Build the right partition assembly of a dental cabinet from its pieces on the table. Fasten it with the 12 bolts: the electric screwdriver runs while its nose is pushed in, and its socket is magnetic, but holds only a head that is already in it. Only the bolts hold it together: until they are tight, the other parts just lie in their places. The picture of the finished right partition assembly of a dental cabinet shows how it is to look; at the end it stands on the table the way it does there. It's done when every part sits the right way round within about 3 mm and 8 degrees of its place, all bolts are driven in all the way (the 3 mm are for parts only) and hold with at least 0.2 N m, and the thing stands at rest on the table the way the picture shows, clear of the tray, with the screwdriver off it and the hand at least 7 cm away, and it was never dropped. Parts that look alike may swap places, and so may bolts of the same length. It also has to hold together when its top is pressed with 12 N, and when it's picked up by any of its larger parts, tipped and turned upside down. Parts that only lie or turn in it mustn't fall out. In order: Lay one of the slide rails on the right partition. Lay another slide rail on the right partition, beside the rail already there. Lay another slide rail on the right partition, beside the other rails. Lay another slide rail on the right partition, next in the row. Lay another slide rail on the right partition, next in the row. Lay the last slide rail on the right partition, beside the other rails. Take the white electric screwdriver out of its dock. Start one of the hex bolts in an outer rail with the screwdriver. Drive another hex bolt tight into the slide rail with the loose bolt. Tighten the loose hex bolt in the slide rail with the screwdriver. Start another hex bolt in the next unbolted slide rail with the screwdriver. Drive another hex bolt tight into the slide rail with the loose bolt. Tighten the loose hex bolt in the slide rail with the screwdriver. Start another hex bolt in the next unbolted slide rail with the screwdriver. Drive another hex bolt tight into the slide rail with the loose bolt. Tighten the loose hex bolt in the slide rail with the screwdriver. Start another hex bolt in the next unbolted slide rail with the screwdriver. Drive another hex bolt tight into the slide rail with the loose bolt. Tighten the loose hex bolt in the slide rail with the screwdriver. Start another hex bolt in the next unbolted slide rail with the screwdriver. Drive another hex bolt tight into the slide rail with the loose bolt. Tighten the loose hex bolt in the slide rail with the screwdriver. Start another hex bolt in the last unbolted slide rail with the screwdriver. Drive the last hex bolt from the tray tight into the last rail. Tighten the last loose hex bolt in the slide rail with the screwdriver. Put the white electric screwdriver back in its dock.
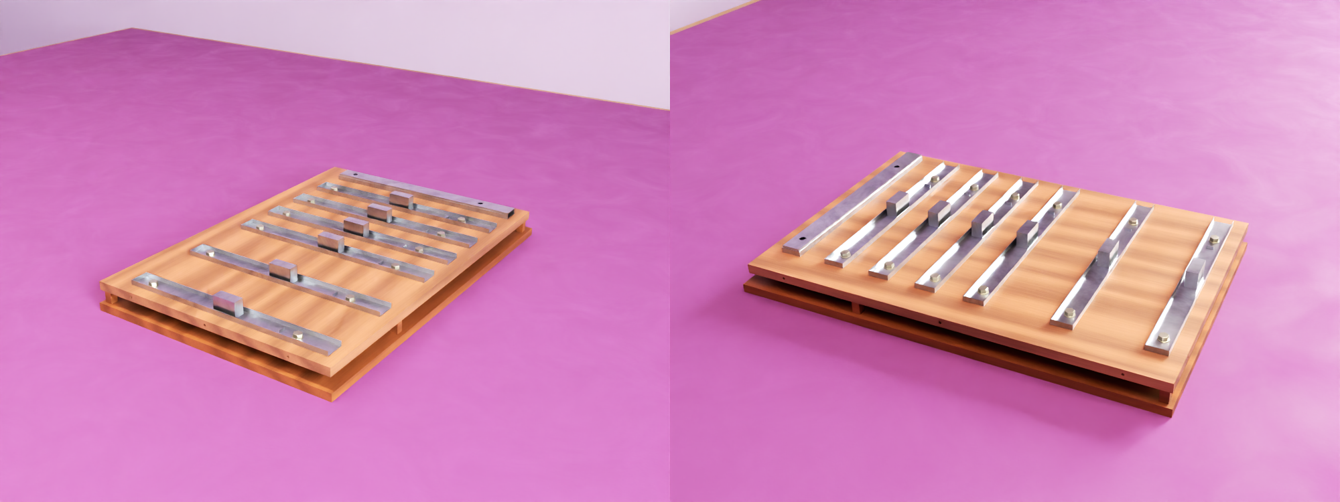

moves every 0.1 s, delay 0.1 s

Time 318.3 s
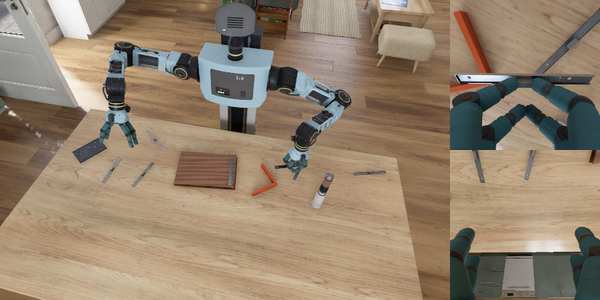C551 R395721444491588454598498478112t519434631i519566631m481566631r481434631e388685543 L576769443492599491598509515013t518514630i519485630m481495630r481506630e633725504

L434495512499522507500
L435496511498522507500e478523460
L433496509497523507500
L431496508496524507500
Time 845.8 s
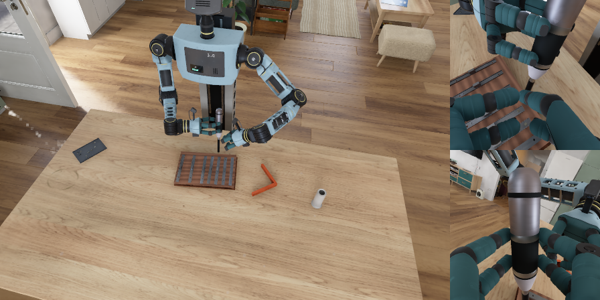C551 R495745489600507503506462408025t518479631i519521630m481520630r481479630e425761559 L500752472434564539561515578000t502499632i519487605m481487606r481513606e583730512

R525495523505513529500i501470485m501469485r501532483 L453479489483529497500
R521499518504516529500i501470485m501469485r501532483e504499494 L453485489482529496500e443482457
R515504510501519528500i501470485m501469485r501532483 L454492490482528494500e446474462
R510507503498521527500i501470485m501469485r501532483 L456497490481528493500e449469467
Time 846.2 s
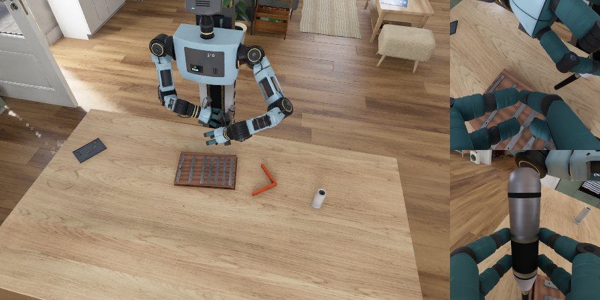C551 R504744496591540492505470405025t518479631i519521630m481520630r481479630e424761559 L485745469450574546583526549000t502499632i519487605m481487606r481513606e564728496

R502509494494523526500i501470485m501469485r501532483 L458502491481527492500e451467473
R496511485491525524500i501470485m501469485r501532483 L459506491480527492500
R489512474487527522500i501470485m501469485r501532483 L461510491479526491500
R483513466483528520500i501470485m501469485r501532483 L463514492479525490500
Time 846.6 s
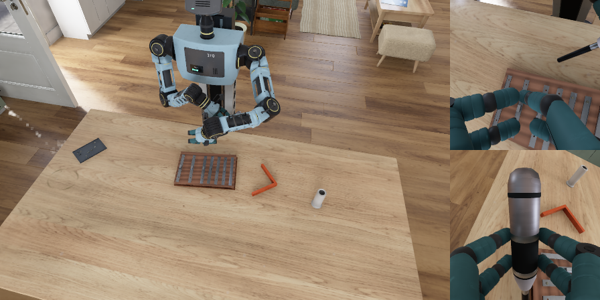C551 R506749494569565468490465407025t518479631i519521630m481520630r481479630e426761556 L471746466472586542596524514000t502499632i519487605m481487606r481513606e547718486

R477512457479527516500i501470485m501469485r501532483 L465519493479524489500
R474510451477526513500i501470485m501470485r501532483 L467522494478524488500
R473508447475523509500i501470485m501470485r501532483 L470526495478524488500
R474505446475520506500i501470485m501470485r501532483 L472528496477523487500
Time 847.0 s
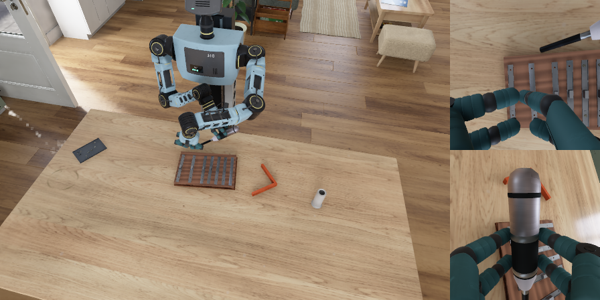C551 R500753480541566437471444423025t518479631i519521630m481520630r481479630e426760554 L460752463493596526598512481000t502499632i519487605m481487606r481513606e530712484

R478504452477515504500i501470486m501469486r501532484 L476531497477521487500
R482503461481511503500i501470486m501470486r501532484 L479532498478520487500
R488501475487507502500t500521491i501470485m501470485r501532483e495498496 L484530499481517488500
R494500487i501470485m501469485r501532484 L488525500484513490500
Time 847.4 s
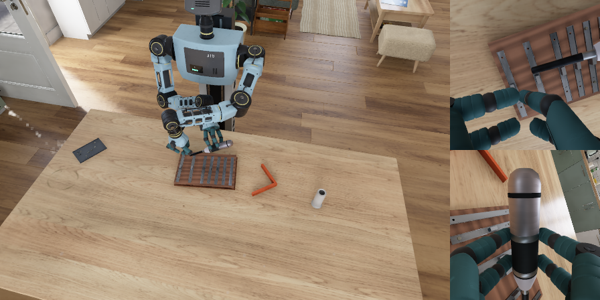C551 R492755463523549416462425446025t518479631i519521630m481521630r481479630e424760553 L452762461512599501590489457000t502499632i519487605m481487606r481513606e517710487

Ri501470485m501469485r501532484 L493517500489508494500
Ri501470485m501469485r501532484
Ri501470485m501469485r501532484
Ri501470485m501469485r501532484
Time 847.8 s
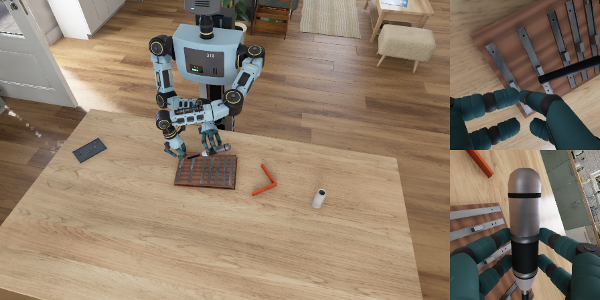C551 R490755459520544412461421452025t518479631i519521630m481521630r481479630e423759553 L449769460521597485582475449000t502499632i519487605m481487606r481513606e511711489

Ri501470485m501469485r501532484
Ri501470485m501469485r501532484
Ri501470485m501469485r501532484
Ri501470485m501469485r501532484 B500499500
Ri501470485m501469485r501532484 B499494500
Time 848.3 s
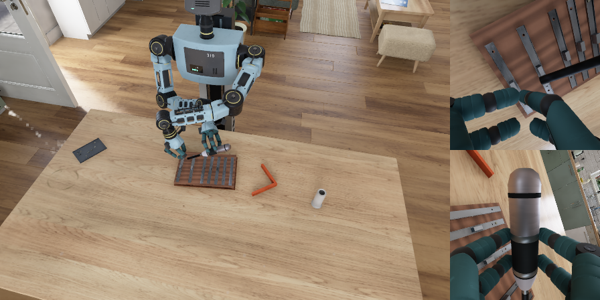C551 R490755459520544412461421452025t518479631i519521630m481521630r481479630e423759553 L449769460520597485582474449000t502499632i519487605m481487606r481513606e511711489

Ri501470485m501469485r501532484 B499487500
Ri501470485m501469485r501532484 B498479500
Ri501470485m501469485r501532484 B497471500
Ri501470485m501469485r501532484 B497463500
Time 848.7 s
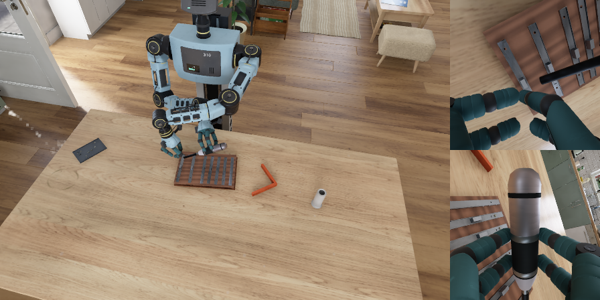C551 R484755461519544412461421452025t518479631i519521630m481521630r481479630e418759554 L443769462520597485582475449000t502499632i519487605m481487606r481513606e506711491

Ri501470485m501469485r501532484 B496457500
Ri501470485m501469485r501532483 B495452500
Ri501470485m501469485r501532483 B495446499
Ri501470485m501469485r501532484 B495441499
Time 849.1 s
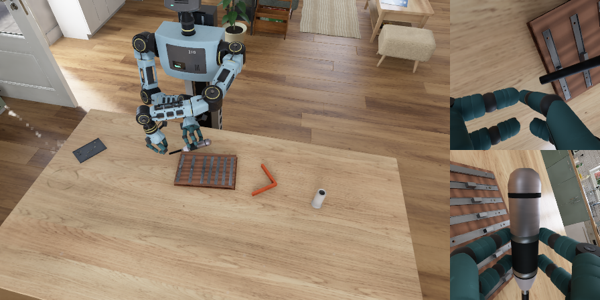C551 R465755468520544412461421452025t518479631i519521630m481521630r481479630e401759560 L424769468520597485582475449000t502499632i519487605m481487606r481513606e489711497

Ri501470485m501469485r501532484 L498500502 B494438500
Ri501470485m501469485r501532484 B494435500
Ri501470486m501469485r501532484 B494433500
Ri501470486m501469485r501532484 B494432500
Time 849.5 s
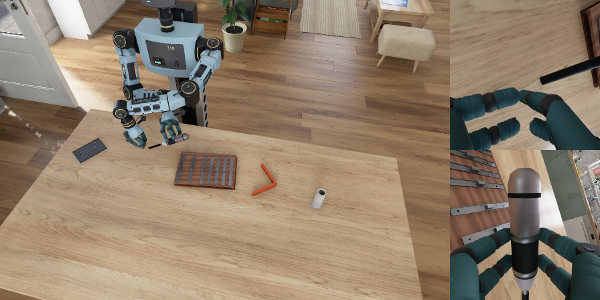C551 R438755477519544412461421452025t518479631i519521630m481521630r481479630e375759569 L397769478520597485582475449000t502499632i519487605m481487606r481513606e462711506

Ri501470485m501469485r501532484 B493431500
Ri501470485m501469485r501532484 B493432499
Ri501470485m501469485r501532484 B494434499
Ri501470486m501469485r501532484 B495436500
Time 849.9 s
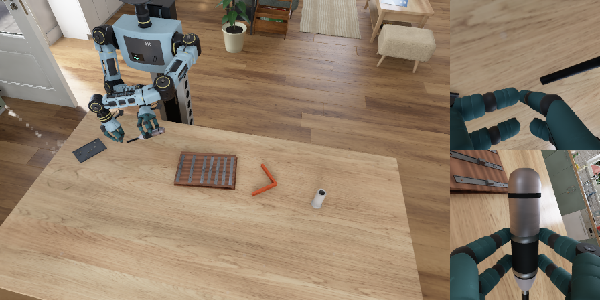C551 R409755487519544412461421452025t518479631i519521630m481521630r481479630e346759579 L368769488520597484582474449000t502499632i519487605m481487606r481513606e433711516

Ri501470486m501469485r501532484 B495440500
Ri501470485m501469485r501532484 B495444500
Ri501470485m501469485r501532484 B495449500
Ri501470486m501469485r501532484 B495455500
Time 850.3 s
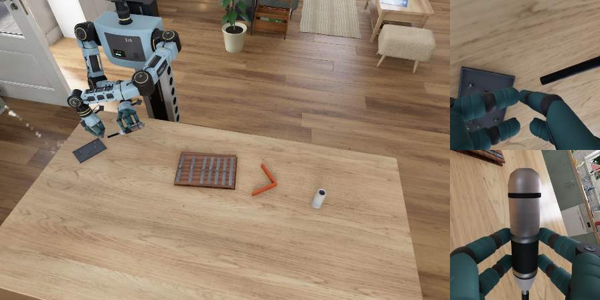C551 R384755495519544412461421452025t518479631i519521630m481521630r481479630e320759588 L343769496521597485582474449000t502499632i519487605m481487606r481513606e408711524

Ri501470486m501469485r501532484 B496461500
Ri501470486m501469485r501532484 B497467500
Ri501470485m501469485r501532484 B498475500
Ri501470485m501469485r501532484 B499483500
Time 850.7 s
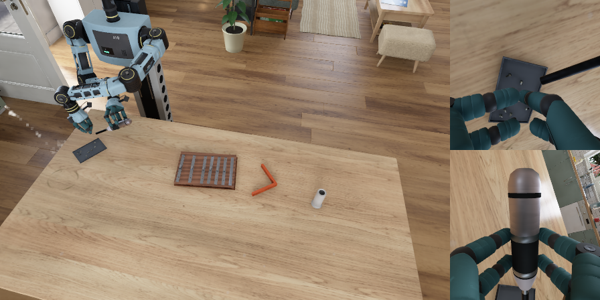C551 R368755500519544412461421452025t518479631i519521630m481521630r481479630e303759594 L327769501521597484582474449000t502499632i519487605m481487606r481513606e391711530

Ri501470486m501469485r501532484 B499491500
Ri501470486m501469485r501532484
Ri501470486m501469485r501532484
Ri501470486m501469485r501532484
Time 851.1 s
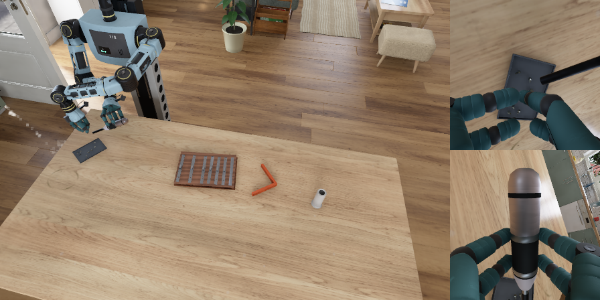C551 R365755501519544412461421452025t518479631i519521630m481521630r481479630e299759595 L324769502520597485582474449000t502499632i519487605m481487606r481513606e386711532

Ri501470486m501469485r501532484
Ri501470486m501469485r501532484
Ri501470486m501469485r501532484
Ri501470486m501469485r501532484 L501499501
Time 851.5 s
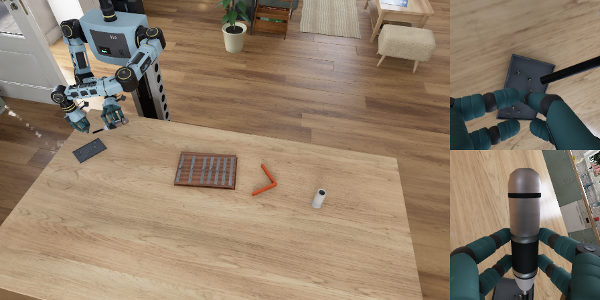C551 R365755501519544412461421452025t518479631i519521630m481521630r481479630e299759595 L324769502520597485582475449000t502499632i519487605m481487606r481513606e386711532

Ri501470486m501469485r501532484
Ri501470486m501469485r501532484
Ri501470486m501469485r501532484
Ri501470486m501469485r501532484
Ri501470486m501469485r501532484
Ri501470486m501469485r501532484
Ri501470486m501469485r501532484
Ri501470486m501469485r501532484
Ri501470486m501469485r501532484
Ri501470486m501469485r501532484
Ri501470486m501469485r501532484
Ri501470486m501469485r501532484
Ri501470486m501469485r501532484
Ri501470486m501469485r501532484
Ri501470486m501469485r501532484
Ri501470486m501469485r501532484
Ri501470486m501469485r501532484
Ri501470486m501469485r501532484
Ri501470486m501469485r501532484
Ri501470486m501469485r501532484
Ri501470486m501469485r501532484
R500501501i501470486m501469485r501532484 L500501501
R499510502500499500500i501470486m501469485r501532484 L500512501
